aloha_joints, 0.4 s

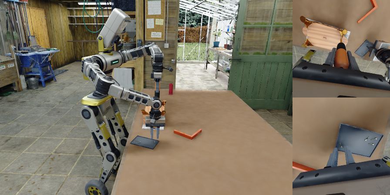R joints 77 42 -99 69 -93 70 -85, 521 -296 43, -1 0 -100, -92 -39 0, 22. L joints 108 -6 -105 63 -66 83 83, 465 -84 263, 0 -1 -100, 29 -96 1, 34. Torso joints 418. Base. Camera 850 -1301 646, -34 88 -32, 93 36 0
[1.881, -0.104, -1.836, 1.108, -1.151, 1.448, 1.443, 0.31, 1.338, 0.733, -1.736, 1.206, -1.618, 1.215, -1.482, 0.20, 0.418, 0.000, 0.000, 0.000]

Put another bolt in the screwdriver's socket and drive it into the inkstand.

[1.867, -0.107, -1.846, 1.112, -1.160, 1.434, 1.446, 0.22, 1.338, 0.731, -1.735, 1.200, -1.615, 1.218, -1.486, 0.20, 0.417, 0.000, 0.000, 0.000]
